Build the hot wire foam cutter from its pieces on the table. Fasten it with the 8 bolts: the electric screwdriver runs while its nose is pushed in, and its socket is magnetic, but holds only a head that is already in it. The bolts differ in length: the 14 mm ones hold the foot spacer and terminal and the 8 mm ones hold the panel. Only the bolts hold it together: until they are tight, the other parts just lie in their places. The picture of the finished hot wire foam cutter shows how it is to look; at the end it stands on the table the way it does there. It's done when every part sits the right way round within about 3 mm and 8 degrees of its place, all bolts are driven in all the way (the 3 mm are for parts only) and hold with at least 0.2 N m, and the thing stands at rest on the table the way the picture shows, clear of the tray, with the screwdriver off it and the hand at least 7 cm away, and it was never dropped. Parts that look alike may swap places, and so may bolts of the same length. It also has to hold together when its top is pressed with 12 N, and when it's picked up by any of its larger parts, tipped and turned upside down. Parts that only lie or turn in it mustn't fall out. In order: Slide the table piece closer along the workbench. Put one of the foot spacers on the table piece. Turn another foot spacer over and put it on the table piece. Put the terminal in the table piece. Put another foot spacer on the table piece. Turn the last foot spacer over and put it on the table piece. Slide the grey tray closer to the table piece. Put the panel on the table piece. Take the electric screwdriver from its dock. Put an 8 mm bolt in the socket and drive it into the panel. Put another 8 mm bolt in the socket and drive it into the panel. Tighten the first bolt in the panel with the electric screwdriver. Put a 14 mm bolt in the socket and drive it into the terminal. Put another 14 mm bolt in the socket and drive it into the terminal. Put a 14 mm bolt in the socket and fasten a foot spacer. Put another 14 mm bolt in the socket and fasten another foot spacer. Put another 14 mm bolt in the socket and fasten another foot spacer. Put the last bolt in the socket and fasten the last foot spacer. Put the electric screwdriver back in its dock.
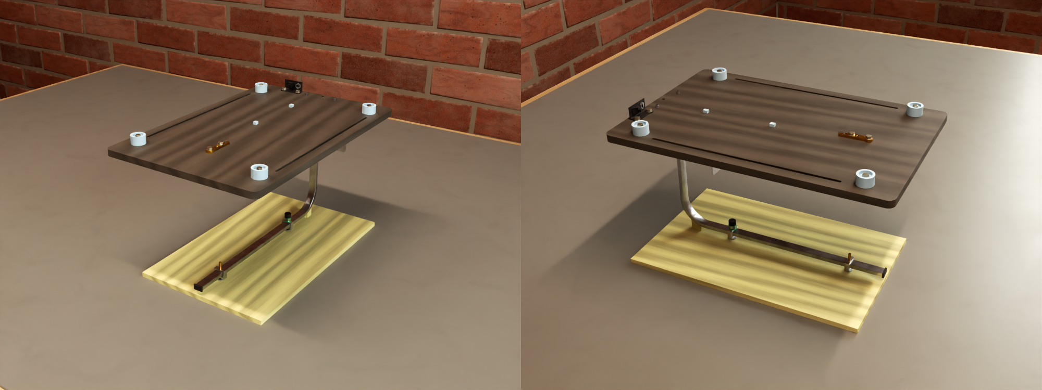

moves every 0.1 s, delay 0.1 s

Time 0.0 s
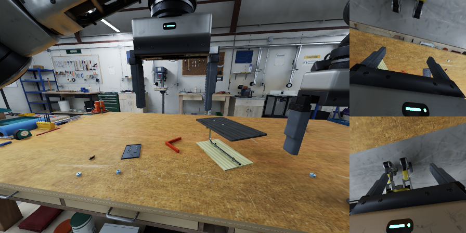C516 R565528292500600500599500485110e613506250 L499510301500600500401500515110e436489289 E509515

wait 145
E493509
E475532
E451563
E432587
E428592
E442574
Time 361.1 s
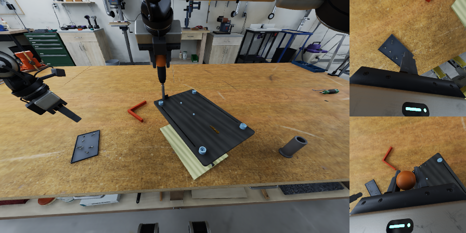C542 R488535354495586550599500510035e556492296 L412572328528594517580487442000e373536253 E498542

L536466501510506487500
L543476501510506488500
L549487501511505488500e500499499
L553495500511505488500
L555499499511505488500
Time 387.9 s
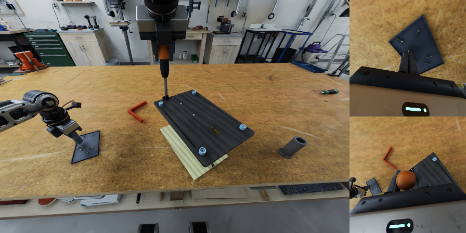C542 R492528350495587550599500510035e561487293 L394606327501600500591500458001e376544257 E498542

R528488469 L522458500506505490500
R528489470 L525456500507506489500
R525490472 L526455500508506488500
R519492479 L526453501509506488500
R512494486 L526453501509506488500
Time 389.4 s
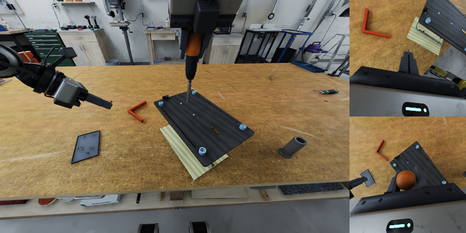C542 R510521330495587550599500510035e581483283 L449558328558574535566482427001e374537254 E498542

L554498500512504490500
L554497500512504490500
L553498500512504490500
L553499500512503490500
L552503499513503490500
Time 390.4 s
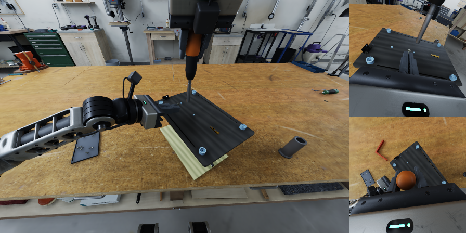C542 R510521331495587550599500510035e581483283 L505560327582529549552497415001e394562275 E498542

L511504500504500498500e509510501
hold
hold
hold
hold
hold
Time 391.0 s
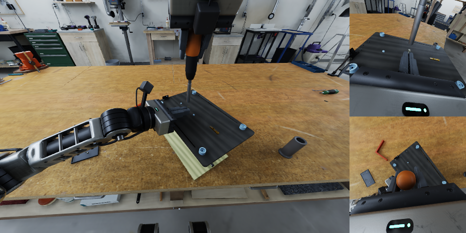C542 R510521331495587550599500510035e581483283 L511562327584522550551500414001e399568276 E498542

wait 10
R501502499
R502506499
R502508500
R501508500
R500507499
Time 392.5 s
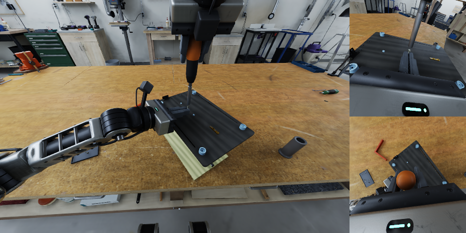C542 R510523331495587550599500510035e582484283 L511562327584523550551500414001e399568276 E498542

R499506499
R499504501
hold
R499501500 L500498499
R498501499
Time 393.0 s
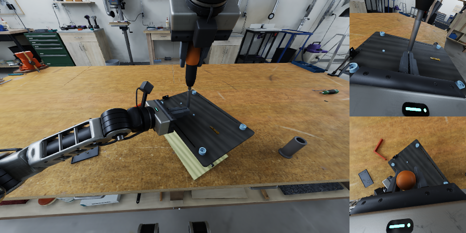C542 R510526331495587550599500510035e582484284 L511562327583523550552500414001e399568276 E498542

R499500498
R501500497
R503501499
R503501501
R501502503
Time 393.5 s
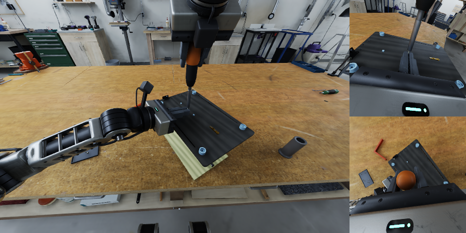C542 R510526330495586550599500510035e583484284 L511562326583523550551500414001e399568276 E498542

R499502503
R499503501
R500505499
R500507499
R500508499
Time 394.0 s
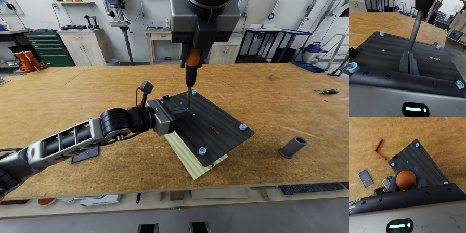C542 R510526330495587550599500510035e583485284 L511562326583523550551500414001e399568276 E498542

R500507500 L500497500502500496500
L501497500504500492500
R500505500 L501497500506500490500
L501497500507500489500e506524482
L501497500506500490500e508524482
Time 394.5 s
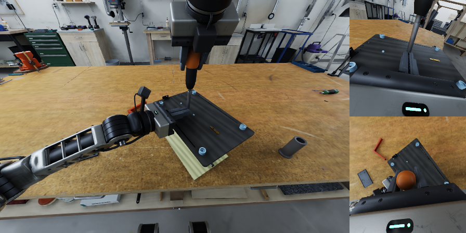C542 R510528330495587550599500510035e583485285 L511562326585512551551500414002e399573272 E498542

R500502500 L501497500506500491500
R500500500 L501498500504500494500
R500498500
R500498500
hold
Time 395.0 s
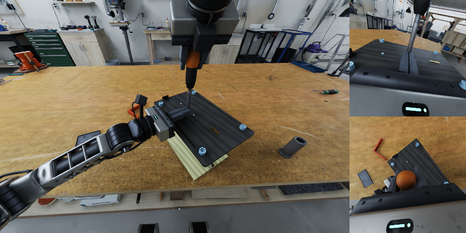C542 R510527330495587550599500510035e583485285 L511562327586500551551500414001e402580267 E498542

hold
hold
hold
hold
hold
L500499500
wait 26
L500500500500500500514
L500500500500500500511
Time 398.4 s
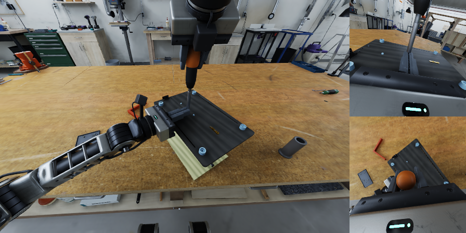C542 R510527330495587550599500510035e583485285 L511562327586500551551500414001e402580267 E498542

hold
hold
R500497500 L498501498
R500494500 L493500496e495501493
R498491502 L486499494499500501500
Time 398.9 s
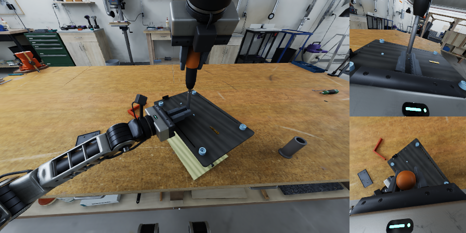C542 R510527330495587550599500510035e583485285 L511562326586500551551500414012e402580266 E498542

R496489505 L476498494497500503500e478486489
R492491512 L467495497494500505500
R486498522 L460492501491500509500
R480505530 L456491505489500512500
R478509535e471506514 L453492508487499513500
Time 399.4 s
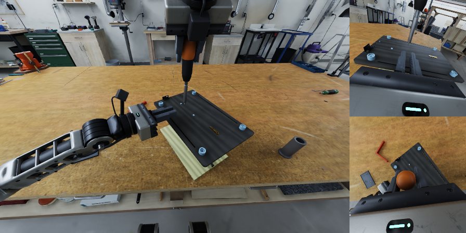C542 R507524336495587550599500510035e578485287 L497560325585511551552497414012e388568262 E498542

R477509535 L451495509487498513500
R478509534 L450499508487499513500
R480508530 L449502507487499513497
R485506523 L450503507487498513507
R491502514 L450503506487498513500
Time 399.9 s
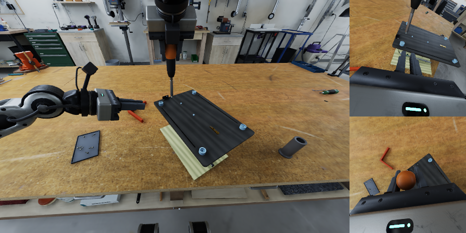C542 R495529354495587549599500510035e562489294 L470558329577543547555491417010e375544255 E498542

R496500506 L450503506487498513500
L449503507487497514500
L449503507487497514500
L449504507488497514500
L450506507488496514500
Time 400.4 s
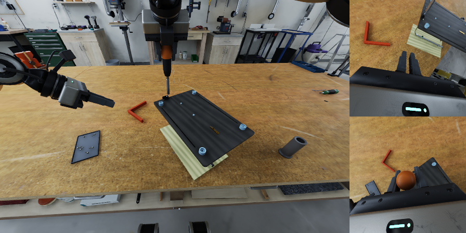C542 R493530357495587550599500510035e558491296 L443559333562570537562486423009e373538252 E498542

L454513506488496515500e503494510
L460523506488496515500
L465534505489496515500
L470543503489495516500
L473547502489495516500
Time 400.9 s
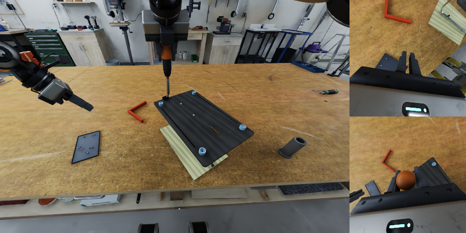C542 R493530357495587550599500510035e558491296 L420569336539589523570487430009e375537257 E498542

L474547502489495515500
L474546502490495515500
L475544502491496516500
L478538502492497514500
L483528501494497510500
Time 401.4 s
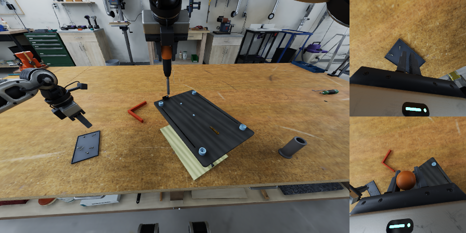C542 R493530357495587550599500510035e559491296 L406593337511599506578495438009e379542264 E498542

L489518500496498507500
L495508500
hold
hold
hold
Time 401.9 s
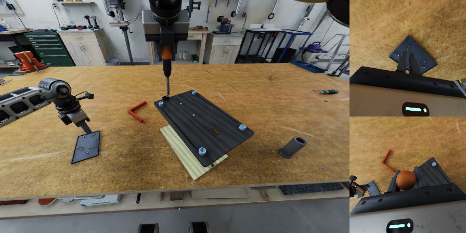C542 R493530357495587550599500510035e558491296 L401602337500600500580500441009e381544268 E498542

hold
hold
hold
hold
hold
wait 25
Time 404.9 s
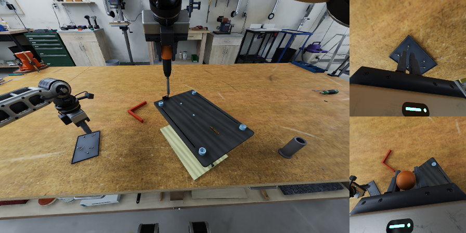C542 R493530357495587550599500510035e558491296 L401602337500600500580500441009e381544268 E498542

hold
hold
hold
hold
hold
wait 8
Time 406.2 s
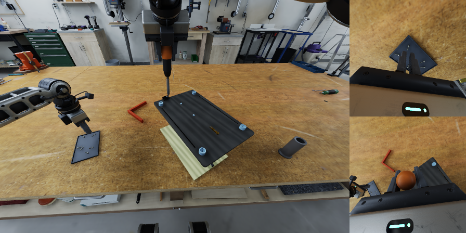C542 R493530357495587550599500510035e558491296 L401602337500600500580500441009e381544268 E498542

L500501500
R501502498 L500505500
R502505497 L499510500
R502506498 L499514500
R501506499 L500515500
R500505499 L500514499
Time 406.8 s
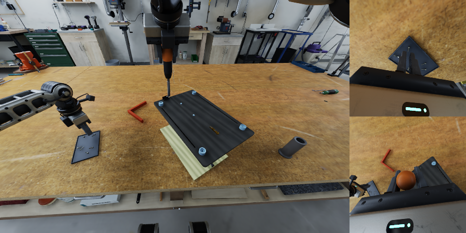C542 R493532357495587550599500510035e560491296 L401606337500600500580500441009e382545268 E498542

R500504499 L499510499
L500507500
L500506500
hold
hold
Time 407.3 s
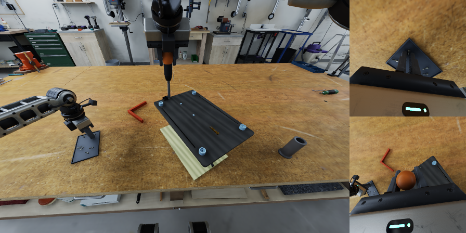C542 R493534356495587550599500510035e560492296 L400611337500600500580500441009e382547268 E498542

L500501500500500500491
hold
hold
hold
hold
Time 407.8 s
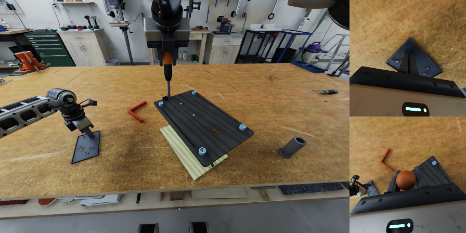C542 R493534356495587550599500510035e560492296 L400611337500600500580500441002e382547268 E498542

hold
hold
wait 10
R499501502
R498501503
hold
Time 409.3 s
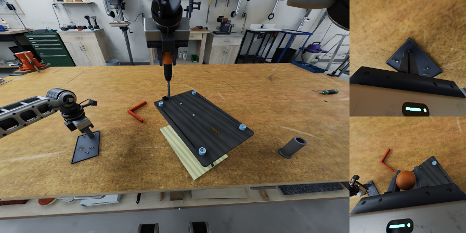C542 R493534357495587550599500510035e560492296 L400611337500600500580500441001e382547268 E498542

hold
hold
hold
hold
hold
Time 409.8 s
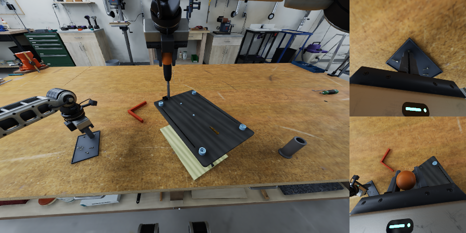C542 R493534357495587549599500510035e559492296 L400611337500600500580500441001e382547268 E498542

R499498499
hold
R500498499
R502499500
R502499501
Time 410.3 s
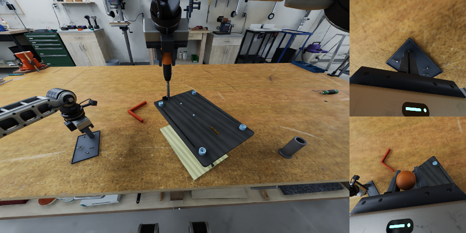C542 R493534357495587550599500510035e559492296 L400611337500600500580500441001e382547268 E498542

R501499503
R498499502
R497499500
R498499498
R500499497
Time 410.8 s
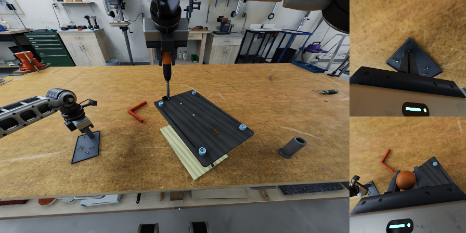C542 R493534357495587550599500510035e559492296 L400611337500600500580500441001e382547268 E498542

R502500497
R503500499
R501499501
R499499501
hold
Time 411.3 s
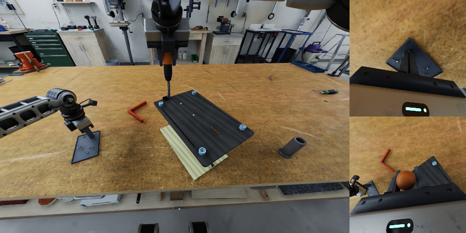C542 R493534357495587550599500510035e560492296 L400611337500600500580500441001e382547268 E498542

R499500500
hold
hold
hold
hold
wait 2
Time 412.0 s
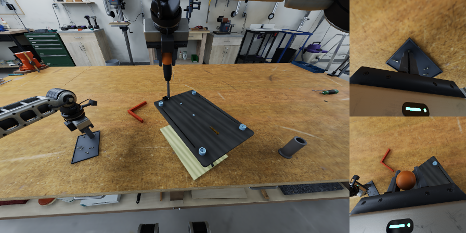C542 R493534357495587550599500510035e559492296 L400611337500600500580500441001e382547268 E498542

R500501499
R500502499
R500502500
hold
hold
hold
